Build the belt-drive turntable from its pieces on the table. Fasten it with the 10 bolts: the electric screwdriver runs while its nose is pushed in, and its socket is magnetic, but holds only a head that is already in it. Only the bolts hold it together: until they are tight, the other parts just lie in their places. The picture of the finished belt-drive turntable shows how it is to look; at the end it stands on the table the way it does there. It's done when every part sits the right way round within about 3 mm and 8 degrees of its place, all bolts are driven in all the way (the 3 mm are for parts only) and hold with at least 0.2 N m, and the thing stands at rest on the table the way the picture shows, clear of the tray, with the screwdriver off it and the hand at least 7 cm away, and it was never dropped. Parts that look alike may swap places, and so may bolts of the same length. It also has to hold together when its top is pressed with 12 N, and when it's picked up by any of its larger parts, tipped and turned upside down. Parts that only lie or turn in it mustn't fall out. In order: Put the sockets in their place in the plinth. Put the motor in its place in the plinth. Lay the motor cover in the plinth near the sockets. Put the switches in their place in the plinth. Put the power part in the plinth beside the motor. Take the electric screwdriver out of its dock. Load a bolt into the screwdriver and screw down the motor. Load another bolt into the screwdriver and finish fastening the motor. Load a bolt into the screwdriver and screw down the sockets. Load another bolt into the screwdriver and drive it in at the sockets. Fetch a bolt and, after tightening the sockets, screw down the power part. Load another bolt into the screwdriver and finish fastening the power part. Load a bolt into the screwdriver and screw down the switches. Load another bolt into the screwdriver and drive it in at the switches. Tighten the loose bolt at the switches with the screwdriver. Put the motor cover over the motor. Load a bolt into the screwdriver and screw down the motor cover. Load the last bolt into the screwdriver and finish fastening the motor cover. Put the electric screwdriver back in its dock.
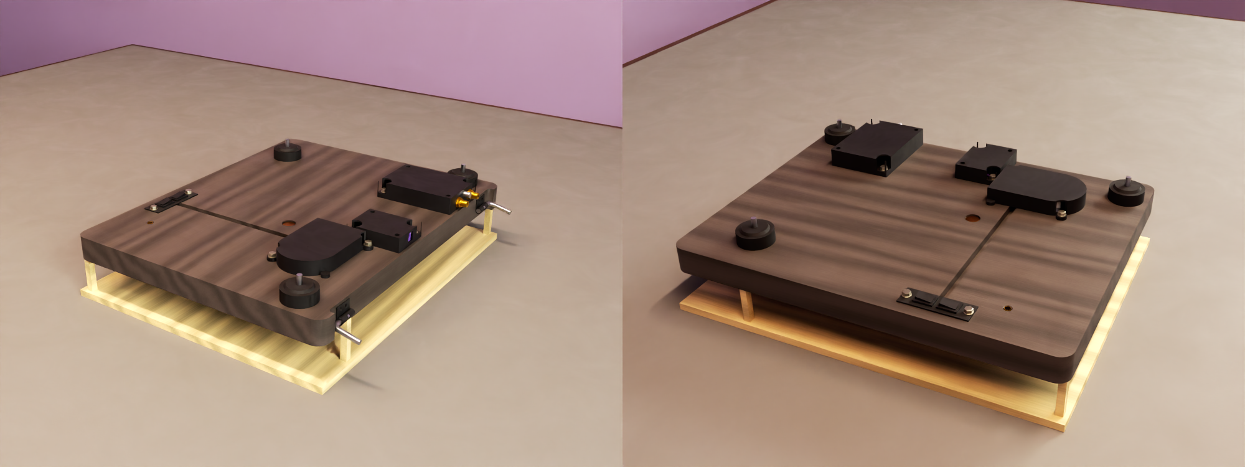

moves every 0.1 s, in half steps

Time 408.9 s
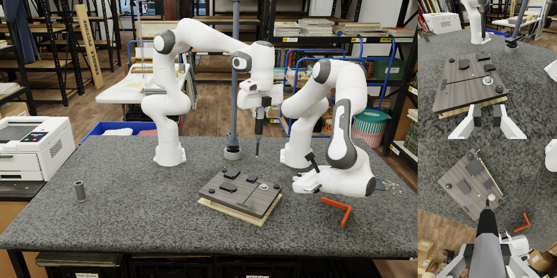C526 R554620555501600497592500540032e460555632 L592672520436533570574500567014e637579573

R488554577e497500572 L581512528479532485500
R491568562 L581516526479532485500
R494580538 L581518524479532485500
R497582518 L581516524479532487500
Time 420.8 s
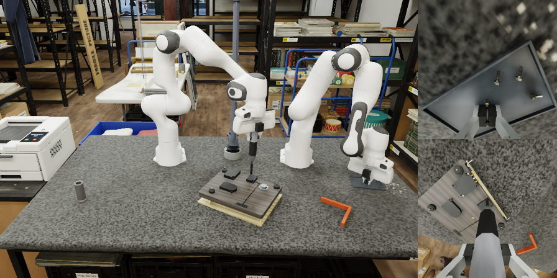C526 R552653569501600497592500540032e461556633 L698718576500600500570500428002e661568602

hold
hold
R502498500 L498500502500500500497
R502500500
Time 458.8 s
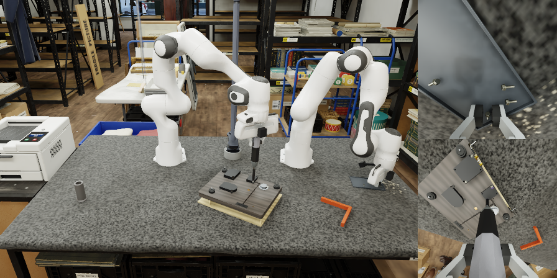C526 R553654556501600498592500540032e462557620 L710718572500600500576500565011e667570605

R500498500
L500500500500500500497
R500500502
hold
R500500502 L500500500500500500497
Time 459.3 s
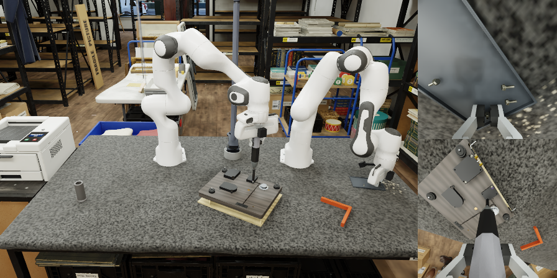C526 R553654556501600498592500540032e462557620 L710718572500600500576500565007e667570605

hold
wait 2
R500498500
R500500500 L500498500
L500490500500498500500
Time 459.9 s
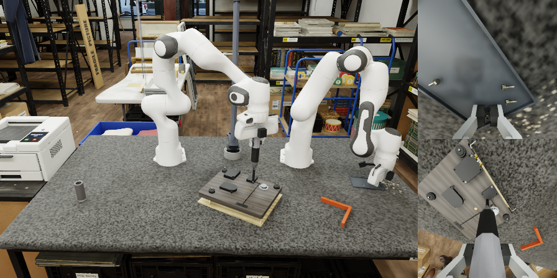C526 R553654556501600497592500540032e462557620 L710718572500600500576500565006e667570605

L496486500500494500500
L490488502500494500500
L484496503500496500500
L484502501
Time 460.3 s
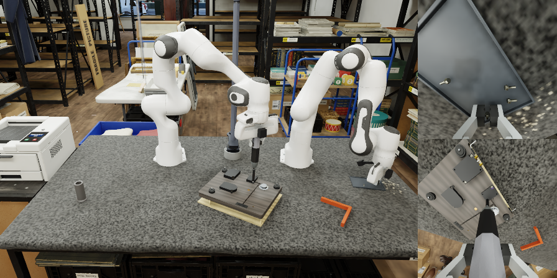C526 R553655556501600497592500540032e462557620 L707716572500600500574500568006e665568606

L488506501500498500500
L494510500
L498510500500500500507
hold
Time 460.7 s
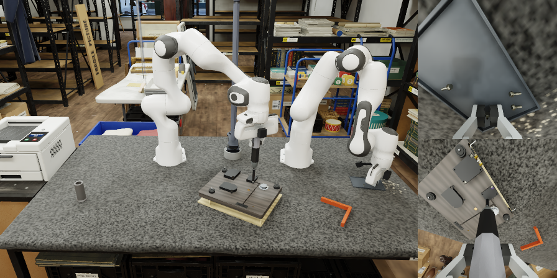C526 R553655556501600497592500540032e462557620 L706718572500600500573500568008e665569604

hold
hold
hold
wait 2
L502498498
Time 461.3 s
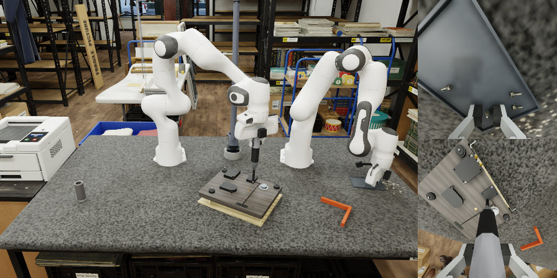C526 R553655556501600497592500540032e462557620 L706718572500600500573500568013e665569604

L504496496
L508496492
L510496490
L510498490
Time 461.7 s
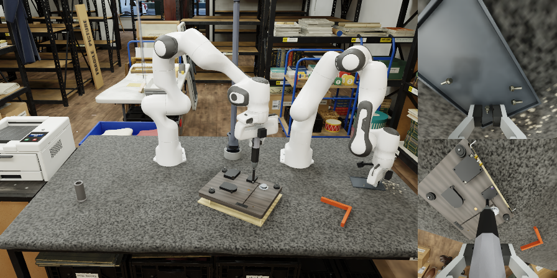C526 R553655556501600497592500540032e462557620 L708717571500600500573500568013e665569604

L510500490
L508502492
L508500492
L504502496
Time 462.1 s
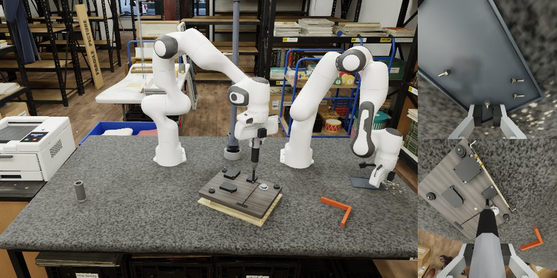C526 R553655556501600497592500540032e462557620 L709717569500600500573500568013e666570604

L500504498
L498506502
hold
hold
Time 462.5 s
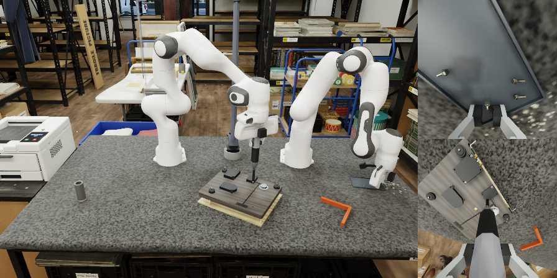C526 R553655556501600497592500540032e462557620 L709718569500600500573500568013e666571603

L500502500
L500502500500500500496
hold
hold
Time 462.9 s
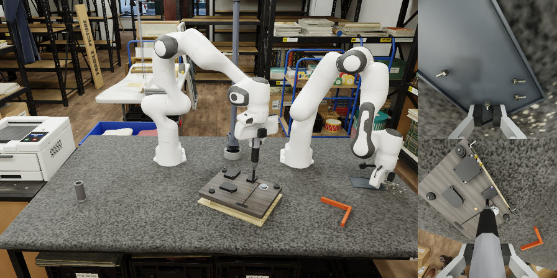C526 R553655556501600497592500540032e462557620 L709718569500600500573500568013e667571603

hold
hold
L500500500500500500497
L500500500500500500497
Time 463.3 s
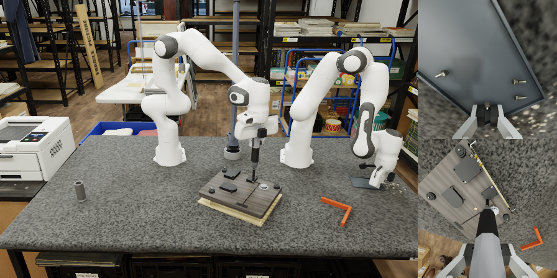C526 R553655556501600497592500540032e462557620 L709718569500600500573500568007e667571603

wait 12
R500498500
R500500500
R500502500
hold
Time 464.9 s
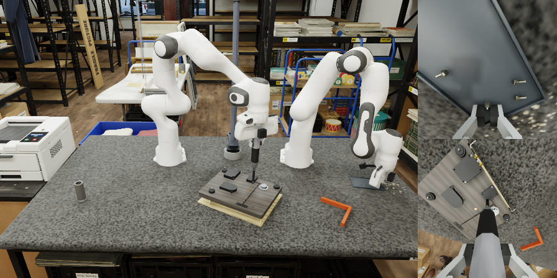C526 R553655556501600497592500540032e462557620 L709718569500600500573500568006e667571603

R500500500
hold
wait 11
L500500500500500500507
R498502500
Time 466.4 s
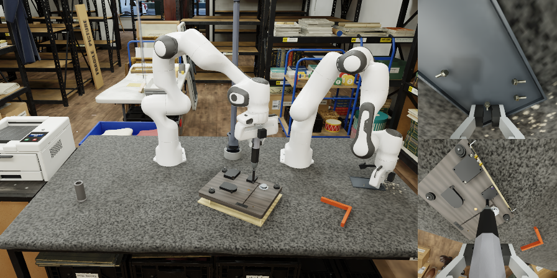C526 R553655556501600497592500540032e462557620 L709718569500600500573500568013e667571603

hold
R498506500
R500510500 L500496500
R500512500 L500484502
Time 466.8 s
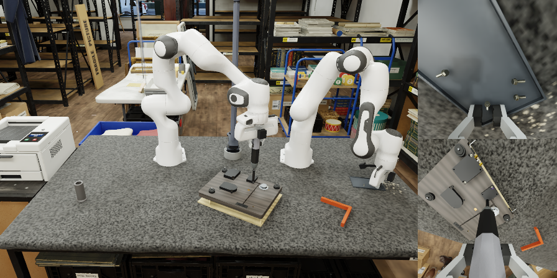C526 R553656556501600497592500540032e462557619 L709718569500600500573500568013e667571603

R500510500 L502470502
L502464502
R498508500 L502468502
L500480502
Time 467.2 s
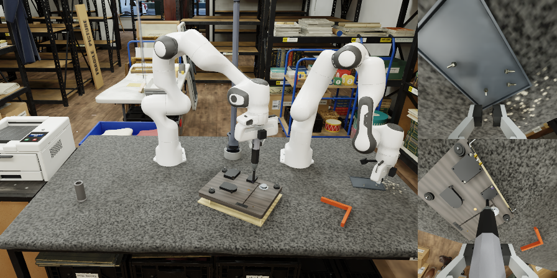C526 R553656556501600497592500540032e462557619 L710711569500600499573500568013e662566607

R498510502
L500500500
R500510500
hold
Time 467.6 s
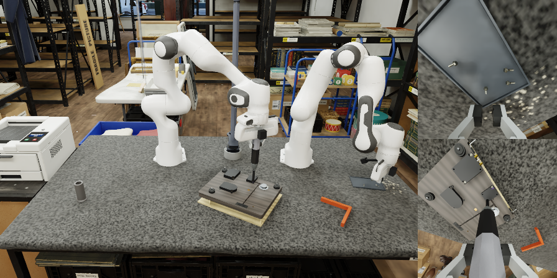C526 R553656556501600497592501540032e462557619 L710711569500600500573500568013e661566607

R500512500
R498508500
hold
hold
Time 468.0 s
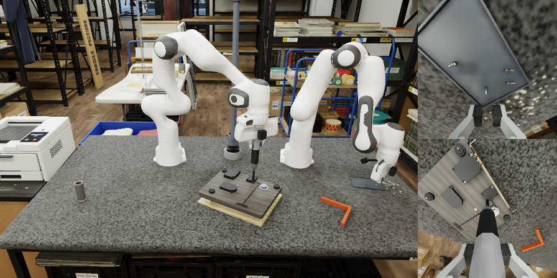C526 R553656556501600498592500540032e462557619 L710711569500600500573500568013e661566607

hold
R500508502
hold
hold
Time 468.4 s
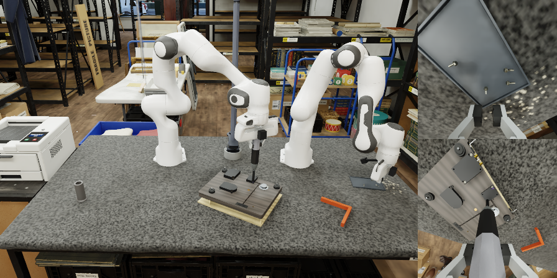C526 R553657556501600497592500540032e462557618 L710711569500600500573500568013e661566607

R498508502
hold
hold
hold
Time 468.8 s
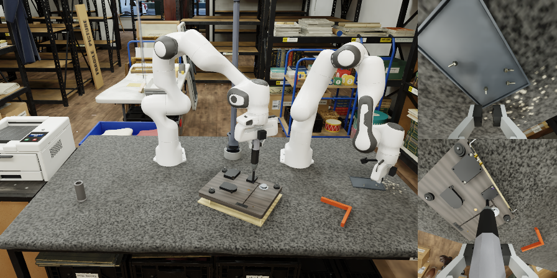C526 R553657556501600497592500540032e462557619 L710711569500600500573500568013e661566607

hold
hold
R498508500
hold
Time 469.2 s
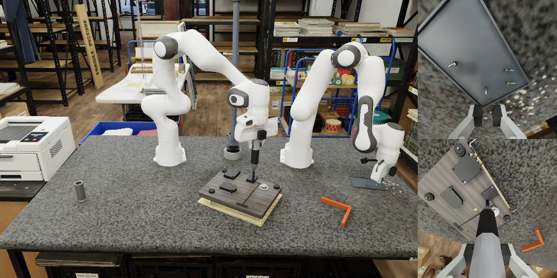C526 R553657556501600497592500540032e462557619 L710711569500600500573500568013e661566607

R498508500
R500508500
hold
hold
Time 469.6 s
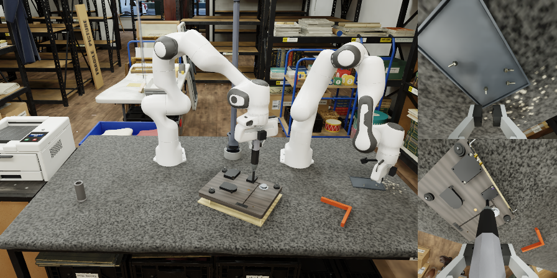C526 R553657556501600497592500540032e462557618 L710711569500600500573500568013e661566607

R500508500
hold
hold
hold
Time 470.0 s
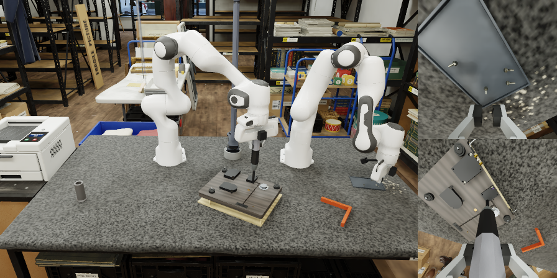C526 R553657556501600498592500540032e462557618 L710711569500600500573500568013e661566607

hold
R498506500
hold
hold
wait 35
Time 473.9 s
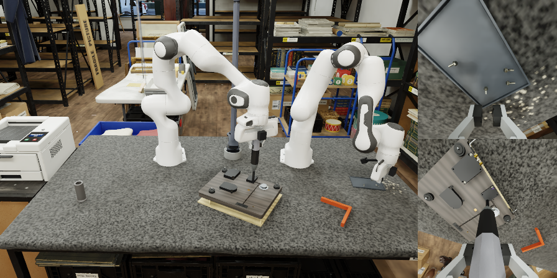C526 R553657556501600498592500540032e462557618 L710711569500600500573500568013e661566607

hold
hold
hold
hold
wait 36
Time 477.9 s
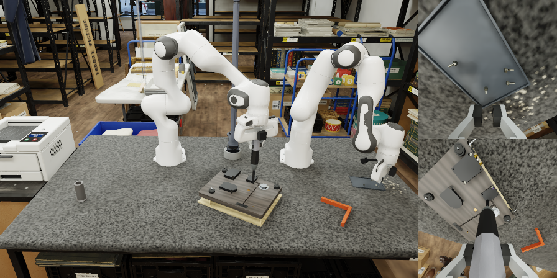C526 R553657556501600498592500540032e462557618 L710711569500600500573500568013e661566607

hold
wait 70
L500502500500500500496
L500512500500496500500
L500522498500494500500
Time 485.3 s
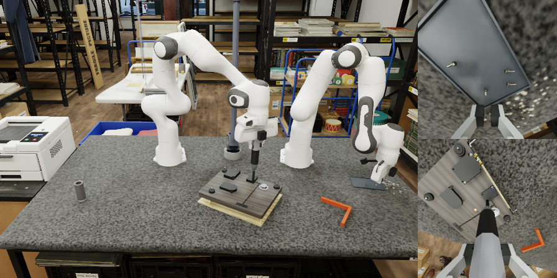C526 R553657556501600498592500540032e462557618 L710712569500600500572500569009e662566607

L500526498
L502522498
L502518498
L500514498
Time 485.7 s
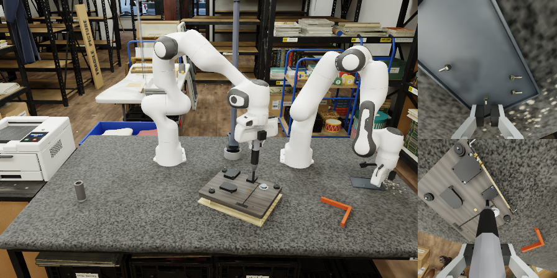C526 R553657556501600498592500540032e462557618 L710717569500600500572500570009e665569604

L498510500
L498506500
hold
L500504498
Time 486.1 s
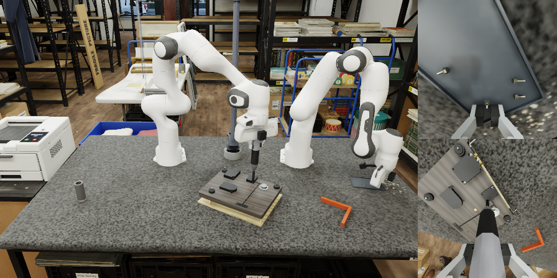C526 R553657556501600498592500540032e462557618 L710718569500600500572500570009e666570603

hold
L500502500
hold
L500500500500500500497
hold
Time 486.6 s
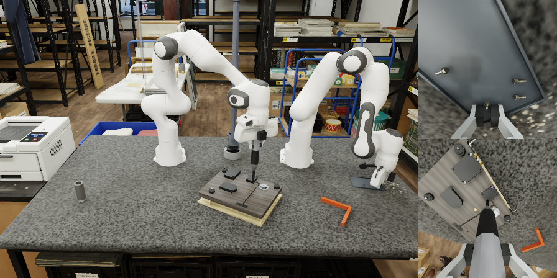C526 R553657556501600498592500540032e462557618 L710718569500600500572500570005e667571603

hold
L500500500500500500497
hold
hold
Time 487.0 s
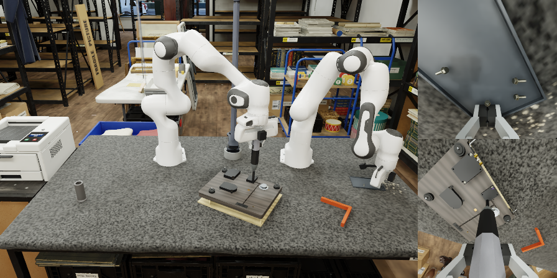C526 R553657556501600498592500540032e462557618 L710718569500600500572500570002e667571603

L500500500500500500504
hold
hold
hold
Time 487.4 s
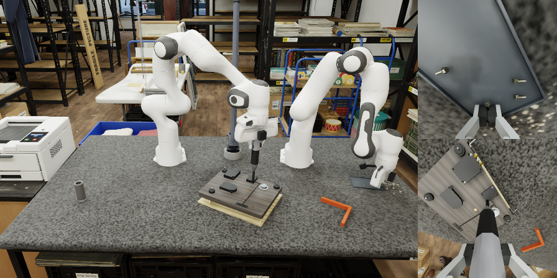C526 R553657556501600498592500540032e462557618 L710718569500600500572500570002e667571603

hold
hold
hold
hold
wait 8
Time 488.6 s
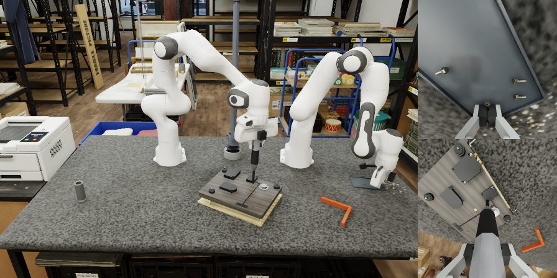C526 R553657556501600498592500540032e462557618 L710718569500600500572500570002e667571603

hold
hold
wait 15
R500500500 L500490500
R498484502 L498472500
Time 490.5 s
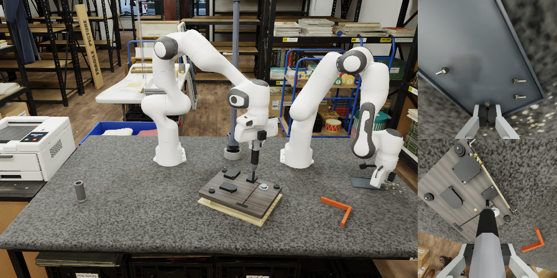C526 R553657556501600498592500540032e462557618 L710718569500600500572500570002e666570603

R498456502 L488452491500498502500
R500424502 L469438475502496504500
R500398500 L448436460508494508500
R500390498 L430446451515492513500
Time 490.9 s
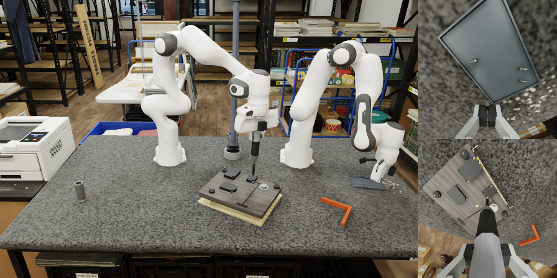C526 R552644556501600498592500540032e461556627 L704706564498600501569501572002e655563607

R502388494 L419460444519488519500
R505390486 L417468440519486523500
R507394474 L413472438519486525500
R504398460 L411474440519486525500
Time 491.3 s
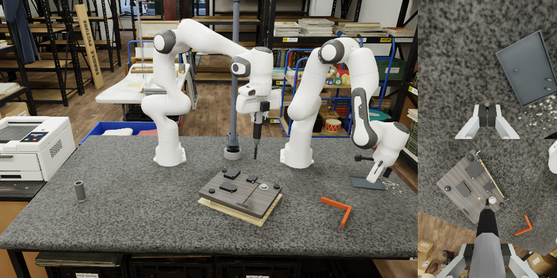C526 R553622554501600497592500540032e460555631 L687699552483598513562500578002e647561606

R503410440 L407476444519486525500
R504430420 L406474450517486527500
R507458402 L404474458517484527500
R513482393 L404472462515484529500
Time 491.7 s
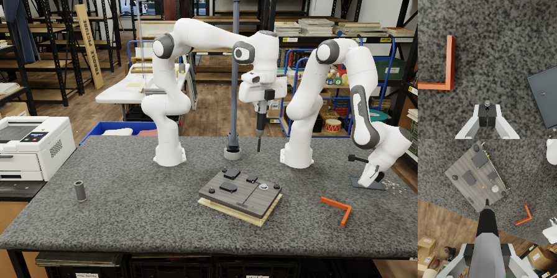C526 R554607538500600497592501540032e461558616 L668694542465591522553500585002e645561603

R517498395e511540389 L400472467515484529500e502504490
R519502403 L396470469515484529500
R516504421 L395470473513484529500
R511506445 L397470475513484531500
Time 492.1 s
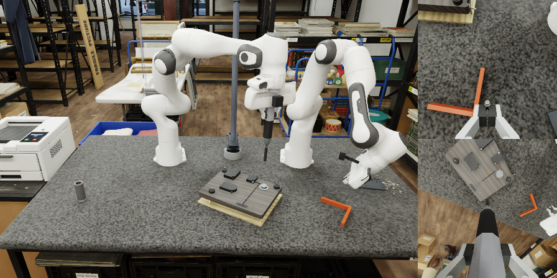C526 R558608518500600498592500540032e465567595 L646688535445580526543500590002e643561601

R509504470498500498500 L397470475513484531500
R503500488 L395472475512484531500
L393472477509484530500
L395472477510484532500
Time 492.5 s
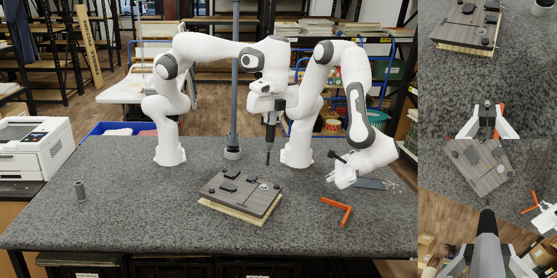C526 R559608514501600497592500540032e467569592 L625682530428564525532500595002e642562599

L395474475510484532500
R500498500 L395476473508484532500
L395476473508484532500
L395476475508484532500
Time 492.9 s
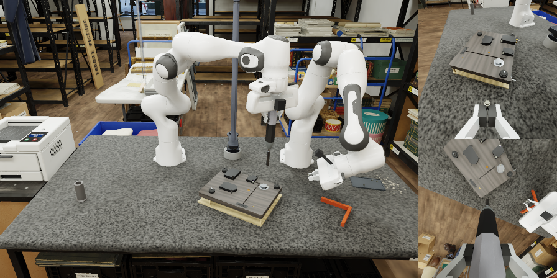C526 R559608514501600497592500540032e467569592 L603676525413546520522500598002e641564595

L395476477505484530500e503510480
L395476477503484530500
L397476475504482532500
L397478473504482532500
